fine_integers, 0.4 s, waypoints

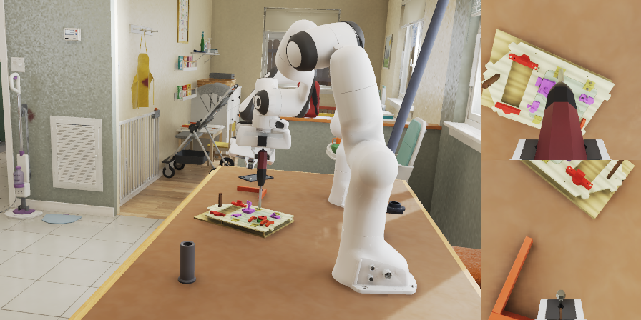R 471 -340 128, 0 63 -77, 95 23 19, 2. L 392 -88 230, 0 -1 -100, -100 0 0, 34. Camera 208 1623 590, 15 -96 -22, -99 -16 4
47096,-34022,12774,-15608,-21198,-7587,164,39227,-8835,22978,22228,-22174,114,3417

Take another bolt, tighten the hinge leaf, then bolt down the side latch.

46916,-24975,9756,-15913,-18400,-8617,0,38938,-8879,22763,22242,-22201,64,0
